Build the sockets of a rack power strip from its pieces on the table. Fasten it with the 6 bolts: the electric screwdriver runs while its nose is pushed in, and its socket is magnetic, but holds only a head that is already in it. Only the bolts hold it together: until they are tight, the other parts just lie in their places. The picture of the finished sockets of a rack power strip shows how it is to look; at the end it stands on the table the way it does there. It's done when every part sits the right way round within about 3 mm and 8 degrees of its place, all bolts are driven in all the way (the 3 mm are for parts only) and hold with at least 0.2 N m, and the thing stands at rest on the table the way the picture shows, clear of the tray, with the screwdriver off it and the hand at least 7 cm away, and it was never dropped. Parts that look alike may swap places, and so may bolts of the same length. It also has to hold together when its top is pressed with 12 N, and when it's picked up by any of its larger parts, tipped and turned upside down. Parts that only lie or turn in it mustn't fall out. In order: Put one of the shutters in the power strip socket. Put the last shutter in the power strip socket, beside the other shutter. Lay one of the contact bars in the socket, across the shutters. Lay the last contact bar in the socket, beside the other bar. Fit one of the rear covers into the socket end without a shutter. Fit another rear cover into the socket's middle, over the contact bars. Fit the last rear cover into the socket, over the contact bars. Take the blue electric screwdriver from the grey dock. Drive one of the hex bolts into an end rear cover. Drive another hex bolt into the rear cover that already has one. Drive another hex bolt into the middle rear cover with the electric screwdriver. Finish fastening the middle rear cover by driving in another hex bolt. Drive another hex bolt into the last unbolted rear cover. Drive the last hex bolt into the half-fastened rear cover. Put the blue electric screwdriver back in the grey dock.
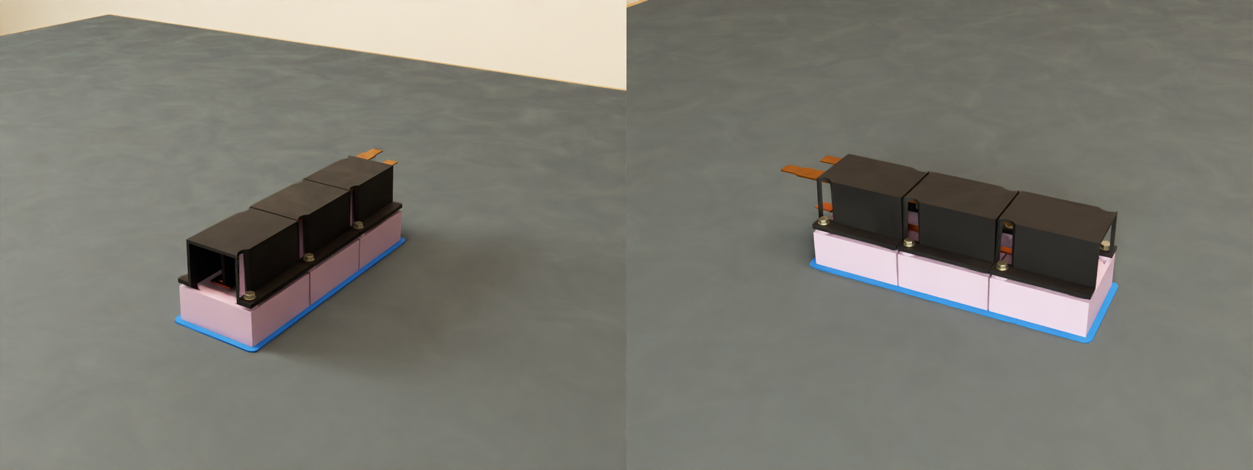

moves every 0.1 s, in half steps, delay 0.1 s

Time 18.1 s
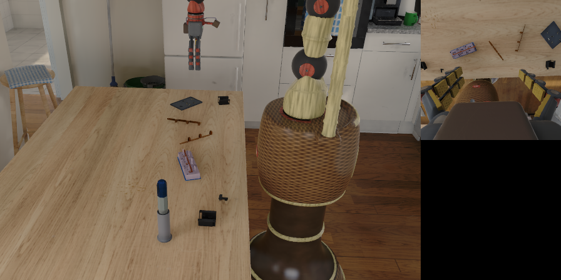C529 R489644660501600498502502600132e577523631

R503498500
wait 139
R503496500500500500460
R503498495500502500460
R507504486500508500460
R512512471500516500500
R516518457500522500500
R520524444498528501460
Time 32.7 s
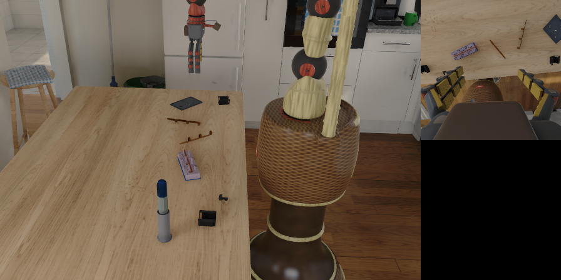C529 R491646655501600499513501599120e579523629

R524534432498534501460
R526542426498538501460
R528548424500538500460
R529554423500538500463
R530554425498536501500
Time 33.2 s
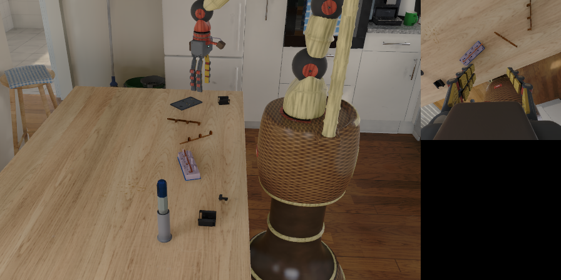C529 R498659636501600499546500589073e580524626

R530550425496536501500
R527548427496536501500
R525550427497536500500
R520552428498536501500
R522554429498536501500
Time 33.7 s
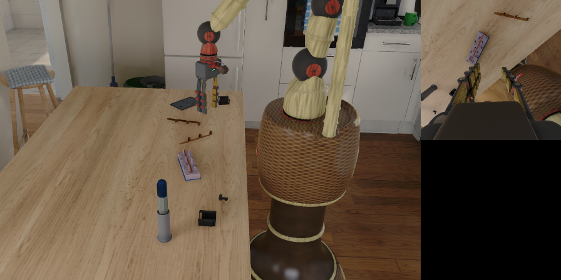C529 R505673615500600499573501569054e575526622

R524554430497536500500
R526556431497534500500
R524554430498534501500
R524554430497534503500
R520552431496536501500
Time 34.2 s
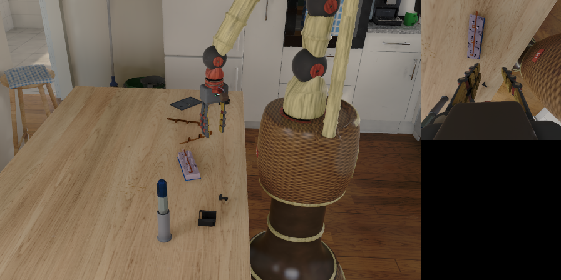C529 R511688596499600500591501542054e566531613

R521552435497536500500
R521552435497534500500
R521556435496532501500
R523560434496534501500
R523562434498534501500
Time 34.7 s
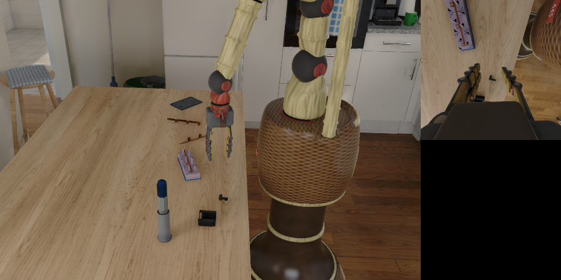C529 R517704578499600500599501511054e555540600

R524562435498532501500
R521558441497528500500
R517552449497526500500
R512540461496520501500
R508526475496514501500
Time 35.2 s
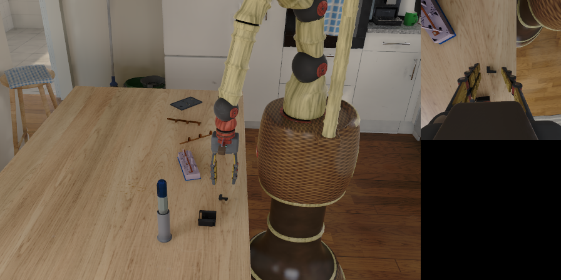C529 R522719563499600501599501486054e549551585

R504512486
R502504496500502500500
hold
hold
R501496502
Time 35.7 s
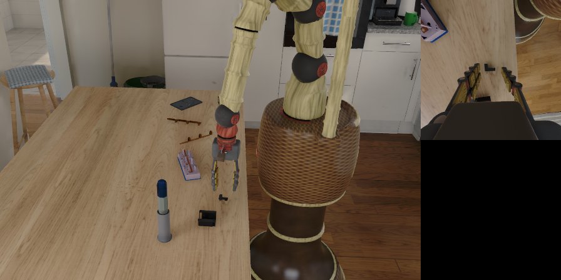C529 R522721561498600500599501483054e548553583

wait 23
R501498502498500501488
R500502500
R500510497
R498518494500498500500
R498522494
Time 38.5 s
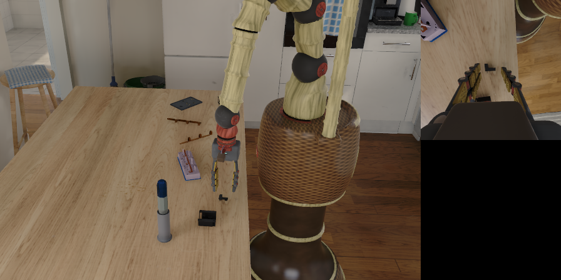C529 R522723560498600500599502483044e547555581

R499526496498498501500
R500526497
R500522500
R500514500
R501506502
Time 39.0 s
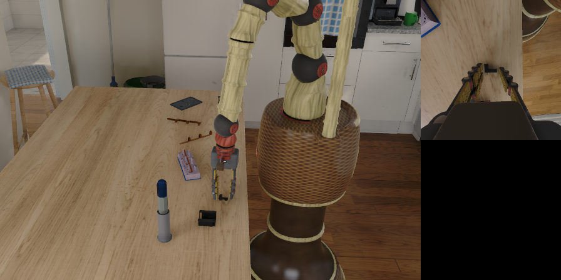C529 R521730559498600499599502485042e543560578

R501502502
hold
hold
R501496502500500500486
hold
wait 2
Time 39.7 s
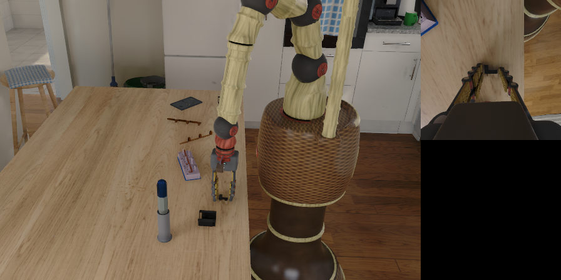C529 R521731559498600499599502485041e543561578

hold
hold
hold
R501496502500500500493
R501496502500500500504
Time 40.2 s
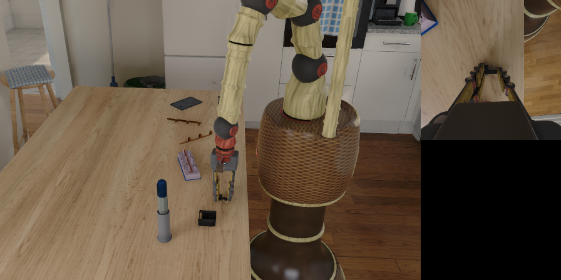C529 R521731559498600499599502485032e543561578

hold
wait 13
R501492502
R501486502
R500476506498492501500
R498466513500484500500
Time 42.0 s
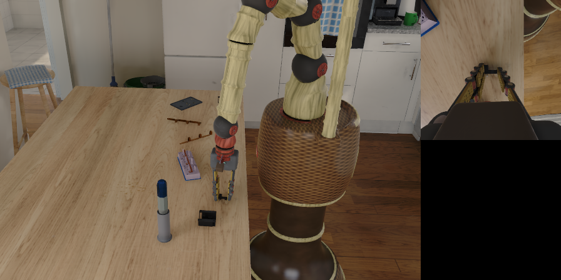C529 R520729559498600499599502485032e544559579

R492462522500466500500
R485464531500448500500
R477470538500432500500
R474476543502420499500
R471482543502414499500
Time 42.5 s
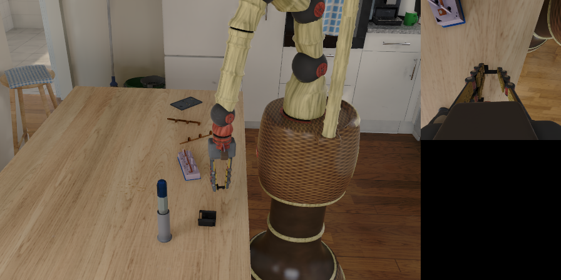C529 R516721567499600497596502529032e544553588

R471484546500412500500
R471484546501412502500
R470482549501412502500
R470482549501412502500
R470482549500412500500
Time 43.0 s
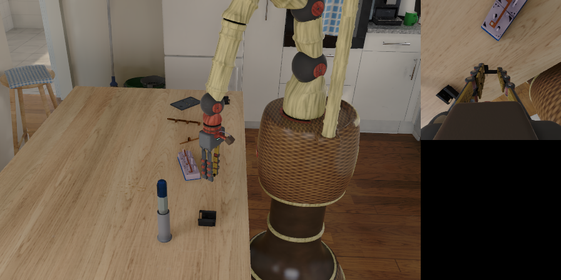C529 R506717579501600497545502589032e542550597

R471484546501412502500
R471486546501412502500
R473488546503412500500
R475486545501414502500
R475488545501414502500
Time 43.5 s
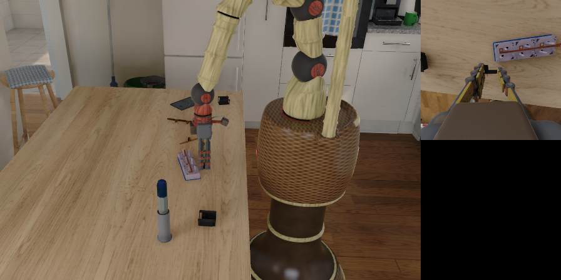C529 R497714590503600499466502594032e540549605

R473490546501412502500
R472494547500412500500
R471496546500412500500
R471498546501412502500
R473500546501412502500
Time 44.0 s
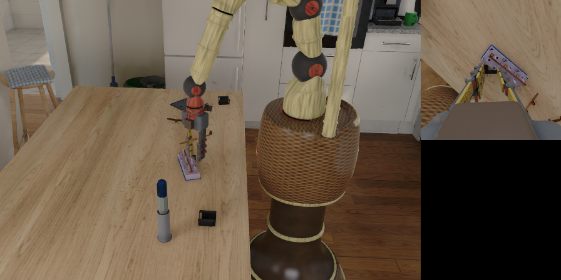C529 R489713601503600500409503540032e536550612

R475502542501420502500
R477502538501428502500
R482500528501444502500
R488498520501464502500
R495496510501482502500
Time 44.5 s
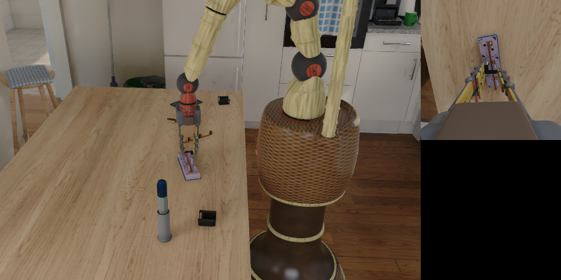C529 R483714610502600502402502478032e533551617

R500496503500492500500
R501496502500498500500
hold
hold
hold
hold
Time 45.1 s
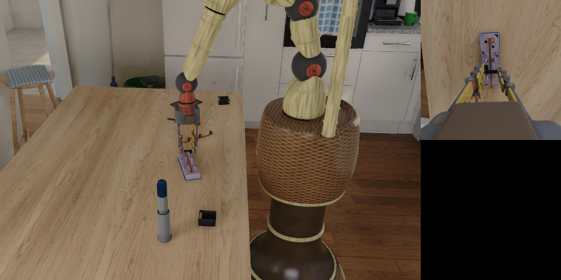C529 R483714610502600502404502473032e533551617

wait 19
R501498502
R503502503
R503506503498502501500
R503514503
R504518505
R504522505498502501500
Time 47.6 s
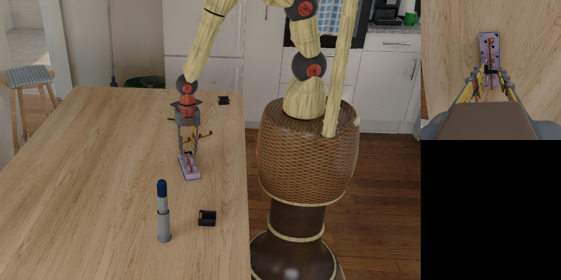C529 R483717610501600502404502474032e531553617

R504522502
R503520500
R500514500500500500500
R501506502
R503502500
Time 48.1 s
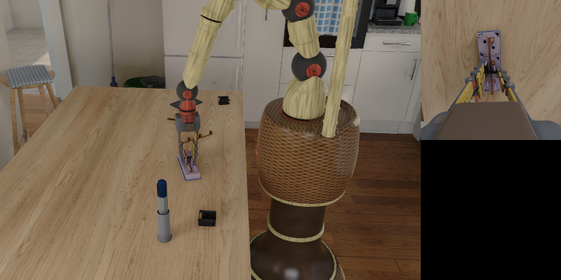C529 R483722610501600501403502474032e528557617

hold
hold
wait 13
R501500502
R503502500
R504504502
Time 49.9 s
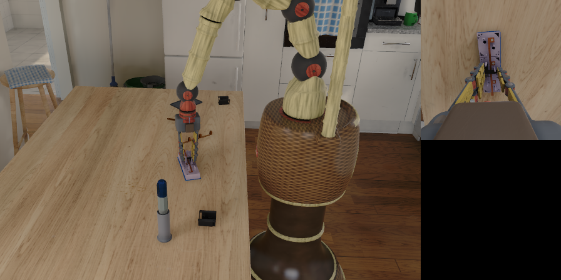C529 R483723610501600501403502474032e527558616

R501504502
R501504502
R501504502
R503504503
hold
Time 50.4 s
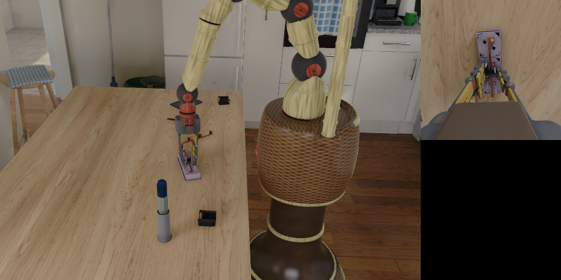C529 R483725610501600501403502474032e526559616

R501498502
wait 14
R503498503
R505498503
hold
hold
hold
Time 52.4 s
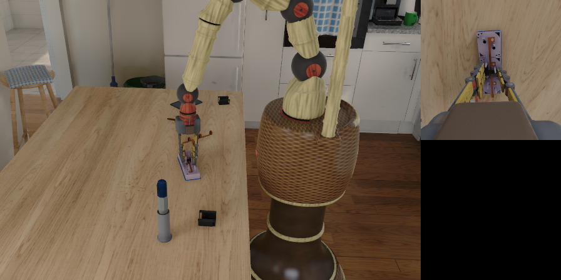C529 R483725610501600501403501474032e526559616

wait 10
R504500502500500500515
R504500502500500500506
hold
hold
hold
hold
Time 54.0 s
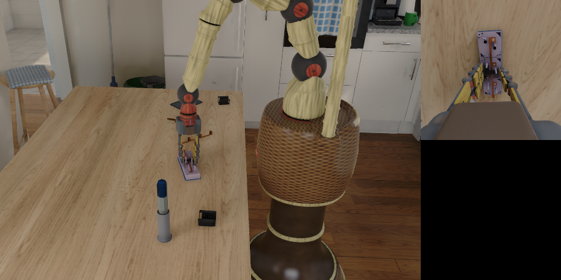C529 R484725610501600501403501474039e526559616

R501494502
R500490503
R500482503
R500474503
R501468502
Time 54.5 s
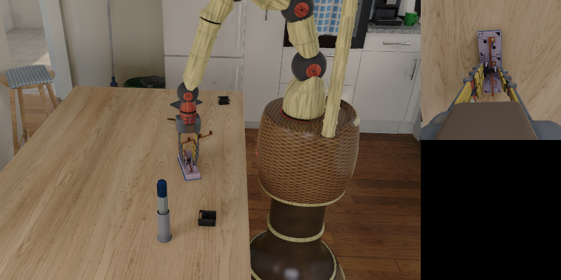C529 R483722611501600501403501474038e528557617

R503466503
R501468502
R501474502
R503484500
hold
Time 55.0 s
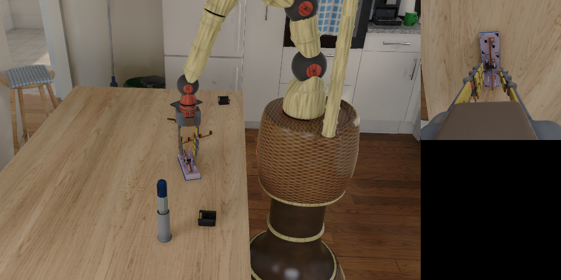C529 R483716611501600501403501474038e532552617

hold
R501496502
R501496502
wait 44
R503496500500500500505
R504494492499502498500
R506492482499506498500
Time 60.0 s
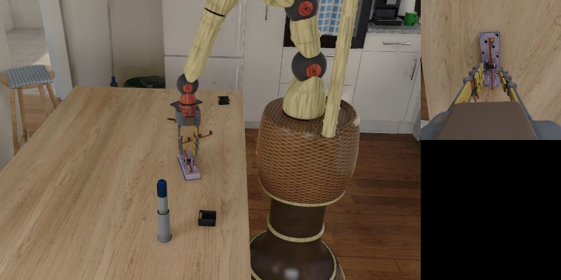C529 R484716610501600501403502474038e532552617

R506488461497510500500
R509482440497516500500
R509480421497520500500
R509482411496524501500
R509482409494526500500
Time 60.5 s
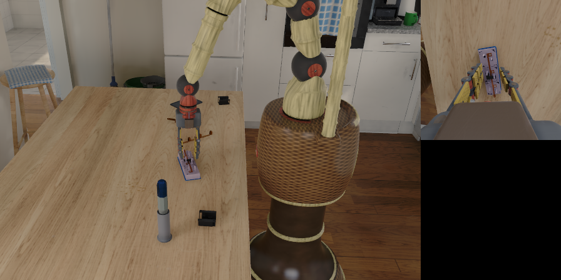C529 R485712595502600500401502488043e535550608

R513482410494526500500
R515486409493524501500
R516492408493524501500
R515496406492526499500
R515498406492526499500
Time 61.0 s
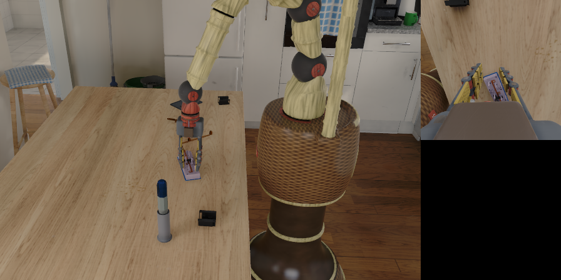C529 R488710568500600495401501514043e539550596

R515498406493526501500
R513498407494526502500
R513498407494526500500
R513498407494524500500
R512496406494524502500
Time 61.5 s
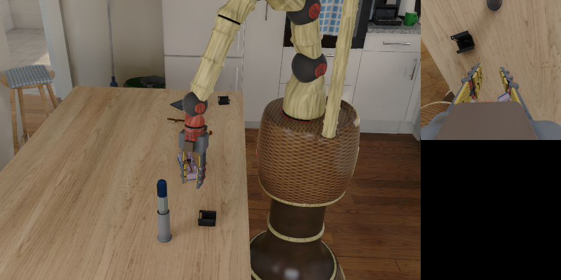C529 R491710546498600492406501535043e542552584

R513500407494526502500
R512498406494526502500
R514498405494526502500
R514498405494524502500
R515504406494524502500
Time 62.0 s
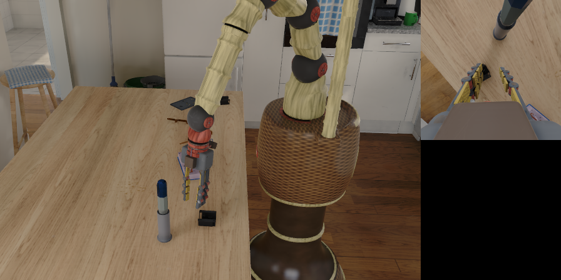C529 R494711518493599489418501557043e545557570

R516506408493526504500
R519506408493526504500
R518508409495524504500
R515512409495524504500
R515514409495526504500
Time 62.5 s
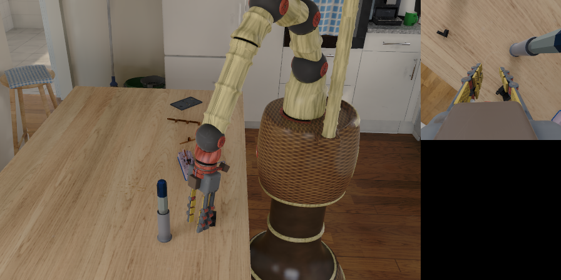C529 R498714493487598488434500575043e549565557

R513512410495526504500
R515514412495524504500
R515518409495524504500
R516518408495524504500
R515516409495524504500
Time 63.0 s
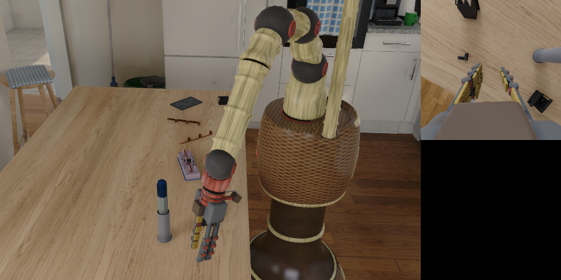C529 R501719471482598489451501587043e553578542

R514516420497522505500
R510514434497518505500
R508512454497512503500
R508506469497508503500
R504502486
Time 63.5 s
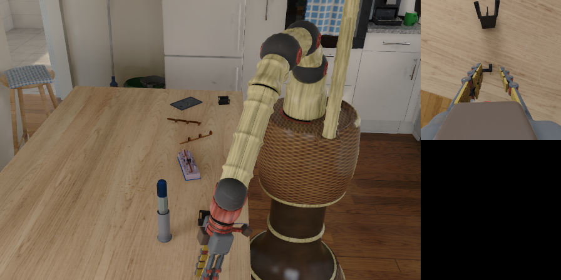C529 R504723453477597491466501594043e556591533

hold
hold
R503496503
hold
hold
